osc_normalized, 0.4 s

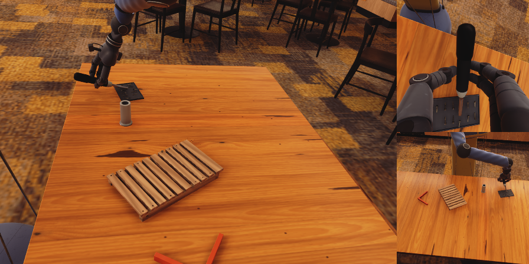R 562 244 70, -36 21 -91, 14 98 16, 22, tips 0 -22 175, 15 22 177, -15 22 177. Base. Camera 274 -962 708, 46 67 -58, 86 -50 10

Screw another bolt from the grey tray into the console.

[0.089, 0.045, 0.002, 0.002, 0.003, -0.088, 0.91, 0.000, 0.000, 0.000, 0.000, 0.000, 0.000, 0.000, 0.000, 0.000, 0.000, 0.000, 0.000]
